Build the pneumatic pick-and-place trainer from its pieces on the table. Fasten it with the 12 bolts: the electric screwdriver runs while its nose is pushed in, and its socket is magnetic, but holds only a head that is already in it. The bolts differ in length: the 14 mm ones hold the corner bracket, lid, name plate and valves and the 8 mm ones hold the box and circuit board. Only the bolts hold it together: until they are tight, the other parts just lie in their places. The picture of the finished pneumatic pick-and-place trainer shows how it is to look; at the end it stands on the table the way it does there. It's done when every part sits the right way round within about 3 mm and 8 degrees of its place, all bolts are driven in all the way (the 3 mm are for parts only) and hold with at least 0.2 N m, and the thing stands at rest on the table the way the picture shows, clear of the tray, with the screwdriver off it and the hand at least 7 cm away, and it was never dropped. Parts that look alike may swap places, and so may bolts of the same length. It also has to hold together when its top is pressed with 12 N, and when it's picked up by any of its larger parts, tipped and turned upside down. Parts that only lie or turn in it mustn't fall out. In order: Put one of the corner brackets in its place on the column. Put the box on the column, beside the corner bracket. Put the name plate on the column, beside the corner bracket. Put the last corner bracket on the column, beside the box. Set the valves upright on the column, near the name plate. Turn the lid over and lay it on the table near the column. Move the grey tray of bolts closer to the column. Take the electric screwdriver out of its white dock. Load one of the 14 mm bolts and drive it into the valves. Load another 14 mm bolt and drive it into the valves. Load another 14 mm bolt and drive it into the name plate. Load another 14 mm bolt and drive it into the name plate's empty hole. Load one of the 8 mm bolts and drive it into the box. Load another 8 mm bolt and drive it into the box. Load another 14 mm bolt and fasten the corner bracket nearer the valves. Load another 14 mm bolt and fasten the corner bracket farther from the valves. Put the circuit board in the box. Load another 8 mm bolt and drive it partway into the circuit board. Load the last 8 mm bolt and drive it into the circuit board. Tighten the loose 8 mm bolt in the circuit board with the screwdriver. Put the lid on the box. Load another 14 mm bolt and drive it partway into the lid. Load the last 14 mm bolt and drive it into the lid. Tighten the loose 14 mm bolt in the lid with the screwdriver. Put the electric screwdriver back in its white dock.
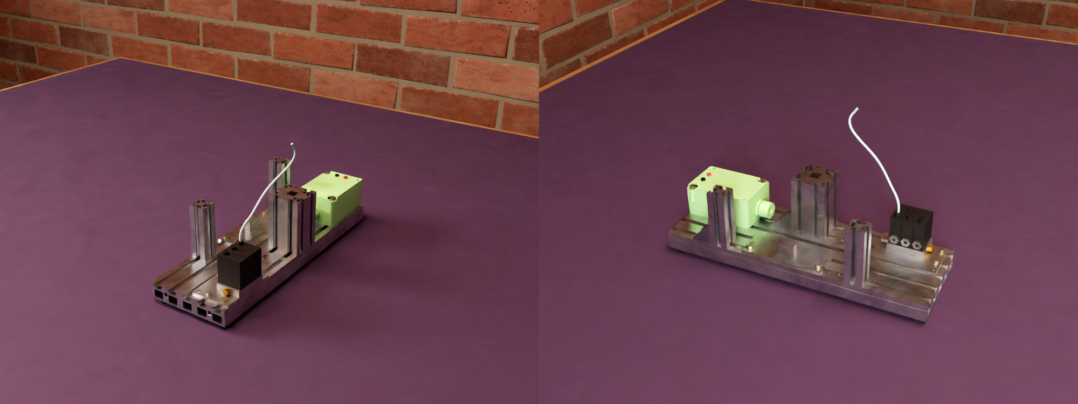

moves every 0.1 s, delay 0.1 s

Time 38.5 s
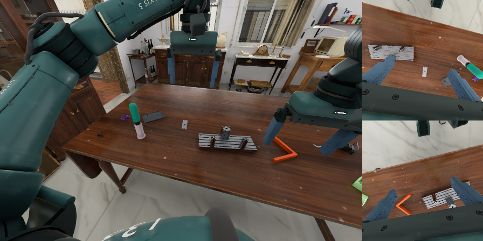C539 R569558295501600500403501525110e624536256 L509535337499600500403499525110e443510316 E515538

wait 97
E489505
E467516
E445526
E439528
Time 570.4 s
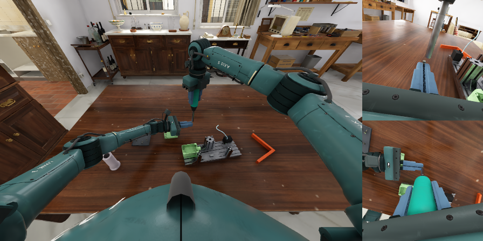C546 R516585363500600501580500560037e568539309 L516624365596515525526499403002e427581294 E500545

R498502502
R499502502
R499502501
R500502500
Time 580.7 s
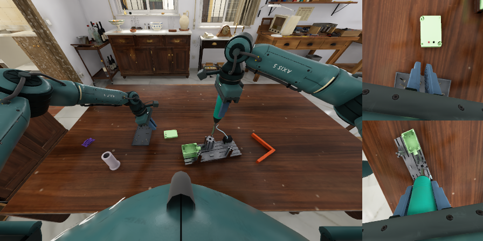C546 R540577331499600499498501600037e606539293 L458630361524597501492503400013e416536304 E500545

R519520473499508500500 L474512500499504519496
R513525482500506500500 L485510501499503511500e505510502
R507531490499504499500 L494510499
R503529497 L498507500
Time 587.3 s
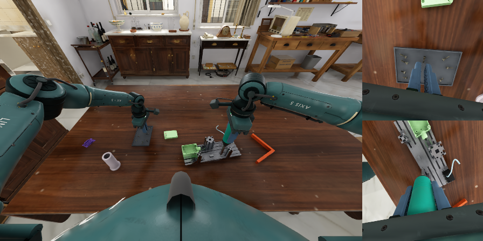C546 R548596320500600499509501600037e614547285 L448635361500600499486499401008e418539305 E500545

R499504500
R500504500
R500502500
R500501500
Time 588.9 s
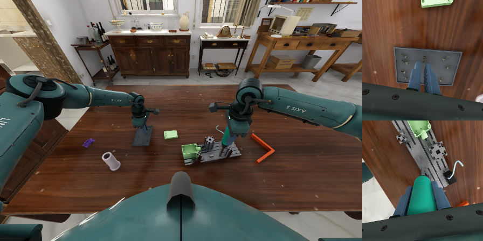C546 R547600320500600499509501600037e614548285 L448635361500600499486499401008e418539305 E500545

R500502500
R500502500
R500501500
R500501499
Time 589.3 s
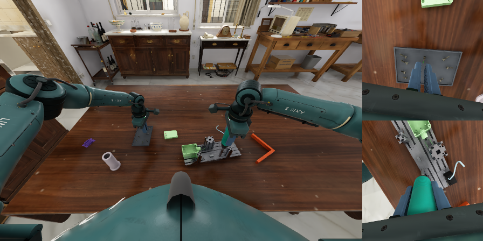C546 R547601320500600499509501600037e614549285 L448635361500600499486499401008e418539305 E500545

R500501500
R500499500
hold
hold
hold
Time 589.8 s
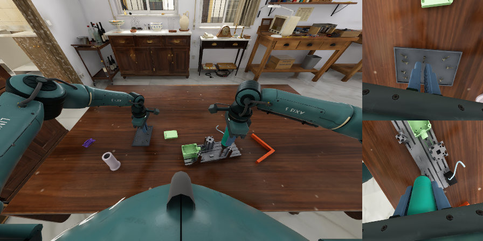C546 R547601320499600499509501600037e614549285 L448635361500600499486499401008e418539305 E500545

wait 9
R500500500
R500502500
R500504500
R500505500
R500505500
R500505500
hold
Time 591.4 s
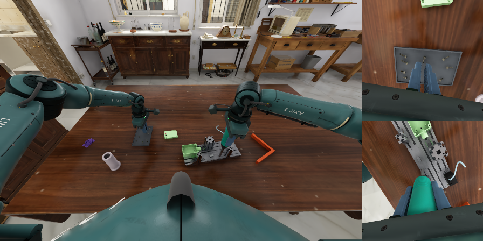C546 R547602320500600499509501600037e614549285 L448635361500600499486499401008e418539305 E500545

R501505500
R501505500
hold
R500505500
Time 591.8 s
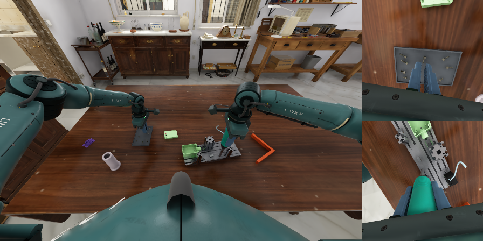C546 R548602320499600499509501600037e614549285 L448635361500600499486499401008e418539305 E500545

R500506500
hold
hold
hold
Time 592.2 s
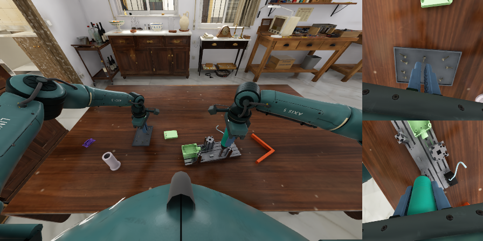C546 R547603321500600499509501600037e614549285 L448635361500600499486499401008e418539305 E500545

hold
hold
hold
R500506500
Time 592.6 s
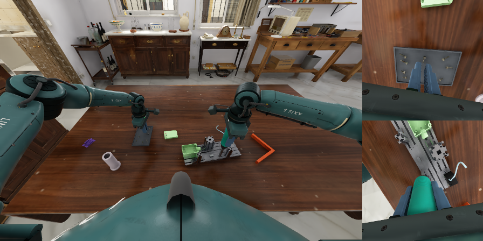C546 R547603321500600499509501600037e614549285 L448635361500600499486499401008e418539305 E500545

hold
hold
hold
hold
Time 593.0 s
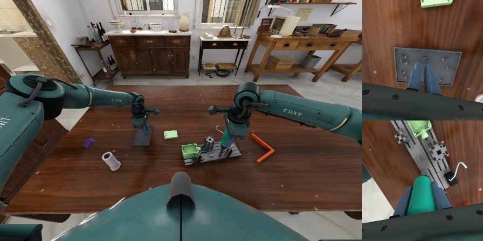C546 R547603321500600499509501600037e613550285 L448634361500600499486499401008e418539305 E500545

R501506500
hold
hold
hold
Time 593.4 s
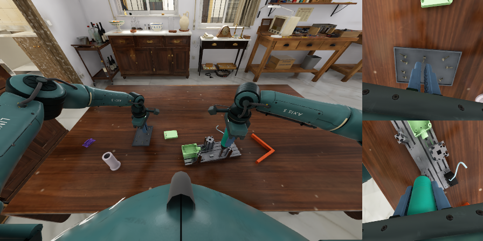C546 R547603321500600499509501600037e614550285 L448634361500600499486499401008e418539305 E500545

hold
R500506500
hold
hold
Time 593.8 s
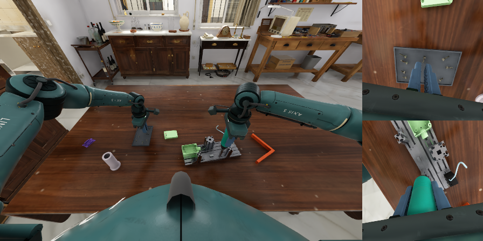C546 R547603321500600499509501600037e614550285 L448634361500600499486499401008e418539305 E500545

hold
hold
hold
R501506500
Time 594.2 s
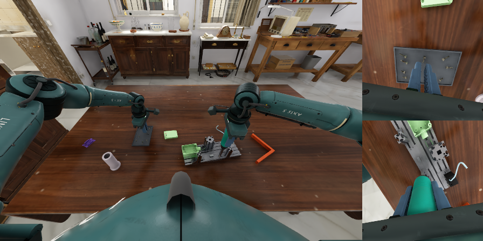C546 R547603321500600499509501600037e614550285 L448634361500600499486499401008e418539305 E500545

hold
hold
R500506500
hold
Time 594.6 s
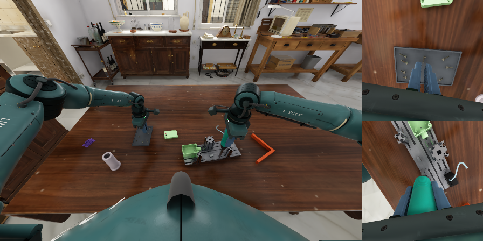C546 R547603321500600499509501600037e614550285 L448634361500600499486499401008e418539305 E500545

hold
hold
hold
hold
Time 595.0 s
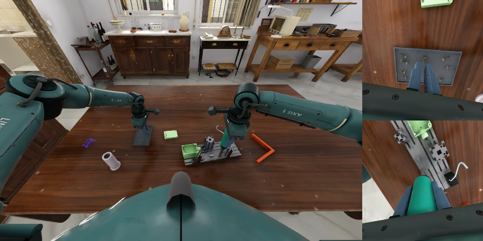C546 R547604321500600499509501600037e614550285 L448634361500600499486499401008e418539305 E500545

R500506500
hold
hold
hold
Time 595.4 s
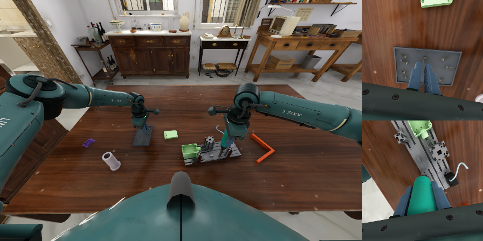C546 R547604321500600499508501600037e613550285 L448634361500600499486499401008e418539305 E500545

hold
hold
hold
hold
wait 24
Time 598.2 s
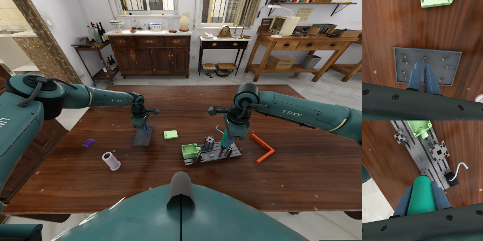C546 R547604321500600499509501600037e613550285 L448634361500600499486499401008e418539305 E500545

hold
hold
hold
hold
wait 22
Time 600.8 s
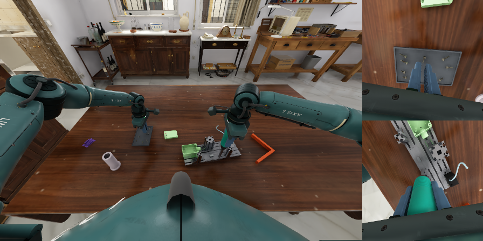C546 R547604321500600499509501600037e613550285 L448634361500600499486499401008e418539305 E500545

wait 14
R501505500
R501504500
R500501500 L500503500
R500498500 L500506500e498507499
R500494500 L499510499
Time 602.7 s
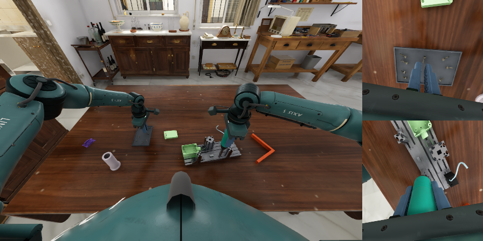C546 R547603320500600499509501600037e614550285 L448635361500600499486499401008e418539305 E500545

R501490500 L499512499
R500483500 L499511499e500512499
R500479500 L500511499
R499479500 L499508500e499511498
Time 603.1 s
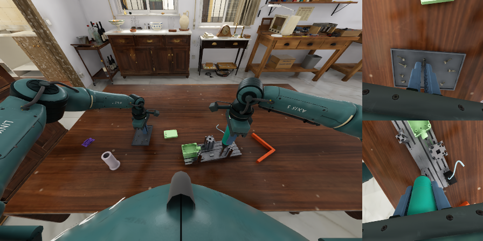C546 R547599320499600499509501600037e614547285 L448640360500600499486499401008e418545304 E500545

R500483500 L500506500
R500486500 L500502501
R500491500 L500502500500500500492
hold
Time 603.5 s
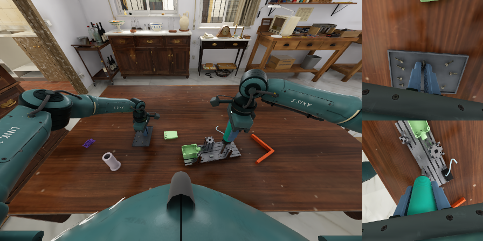C546 R547593320500600499509501600037e614545285 L448642360500600499486499401008e418548304 E500545

hold
hold
R499498501500501500500 L500501500
R498494502500503500500 L500499500
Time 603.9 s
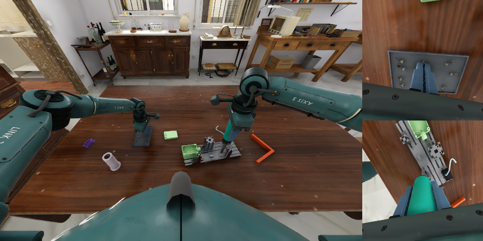C546 R547592320500600499509501600037e614545285 L448642360500600499486499401002e418548304 E500545

R497489504500506500500 L500495500
R493484510500511500500 L501489500
R488480516500516500500 L503484500500499498500
R481479525501520500500 L511483500501498493500
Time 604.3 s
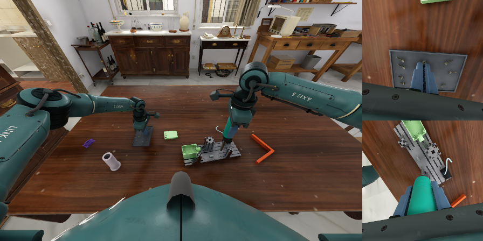C546 R545588323499600499521502598037e610543289 L448639360500600499486499401002e416545304 E500545

R477482532501521500500 L522485500501497487500
R474488537501520500500 L535490500501496480500
R472494539500519500500 L544493502501494474500
R471497540501518500500 L549495503501493471500
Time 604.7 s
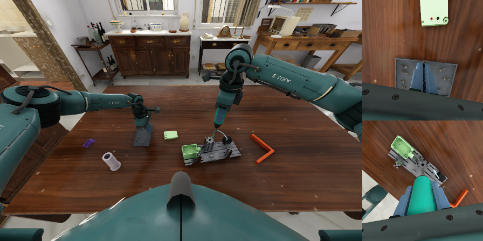C546 R536581337499600499549501587037e596541299 L459634360522598501491503400002e412547302 E500545

R470498541501518500500 L552495503502493469500
R471498540501517500500 L551495503502493469500
R473499538501517500500 L551494503502493469500
R477502532501515500500 L552494503502493469500
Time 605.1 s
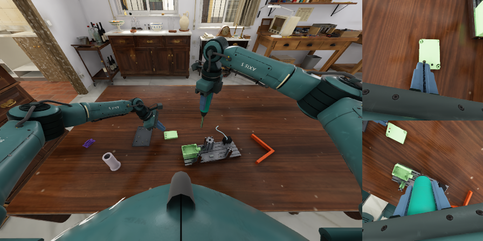C546 R523581354499600499570501572037e578539307 L481631362561579507504506400002e411560298 E500545

R483505524501511500500 L550493503502492469500
R490507515501507500500 L551492503502492469500
R495508508501504500500 L548491503502492470500
R498508503 L543492503502493473500
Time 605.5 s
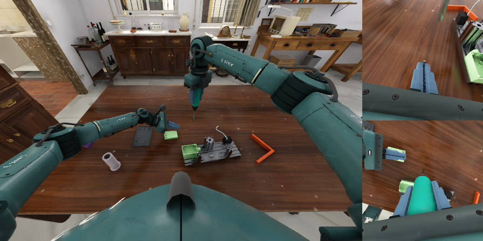C546 R517583362499600500580501561037e569539309 L502628363588545517517504402002e419578293 E500545

R500505501 L535494502502494477500
R500502500 L525495502502496484500
L516497500501498489500e516513496
L507498500500499495500
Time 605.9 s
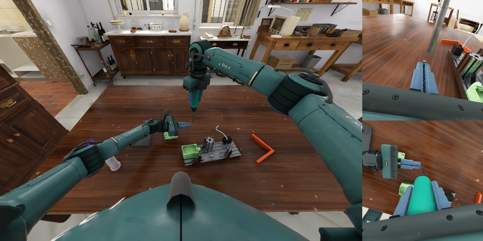C546 R517586363499600500580501560037e568540309 L514626364595519524524501403002e428587289 E500545

hold
L500499500
hold
hold
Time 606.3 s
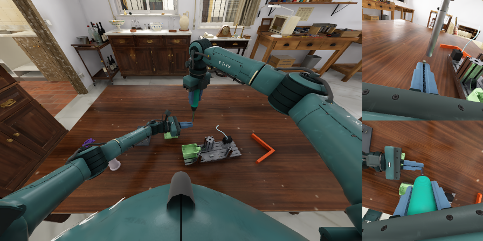C546 R517585363499600500580501560037e568539309 L516625364596515525525500403002e430588289 E500545

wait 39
R500499500
R500500501
R500502501
R499503502
R499504502
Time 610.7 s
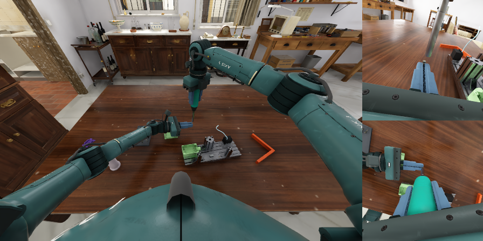C546 R517586363499600500580501560037e568540309 L516625364596515525525500403002e430588289 E500545

R499503502 L500499500
R499503501
R499501500
hold
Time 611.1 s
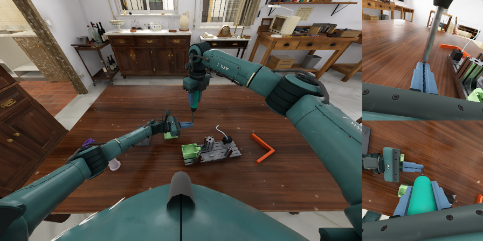C546 R516588364499600500580501560037e567540309 L516625364596515525525499403002e430588289 E500545

R500499499
hold
hold
hold
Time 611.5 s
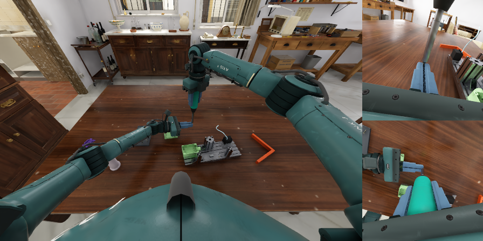C546 R516588364499600500580501560037e567540309 L516625364596515525525500403002e430588289 E500545

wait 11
R500500500
hold
R500500500500499500500
R500500500500496500500
R500500500500493500500
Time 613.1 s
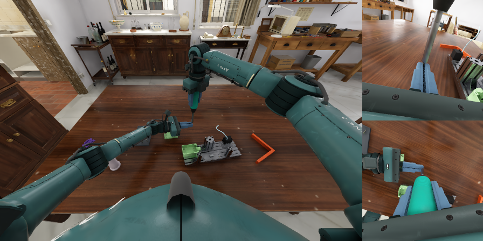C546 R516588364499600500579501562037e567541309 L516625364596515525525499403002e430588289 E500545

R500500500500491500500
R500499499500490500500
R500499499500489500500
R500499500500488500500
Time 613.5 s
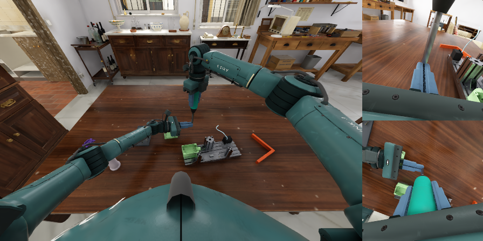C546 R516588364499600500569501573037e567541309 L516625364596515525525500403002e430588289 E500545

R500499500500488500500
R500499500500488500500
R500498500500489500500
R500498500500489500500
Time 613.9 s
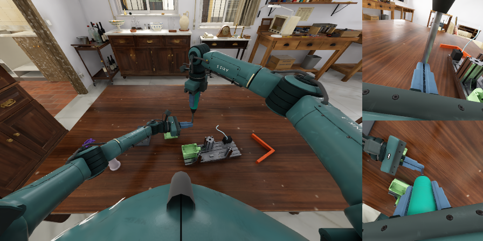C546 R516588364499600500555501583037e567540309 L516625364596515525525500403001e430588289 E500545

R500499500500489500500
R500499499500489500500
R500499499500489500500
R500499500500488500500
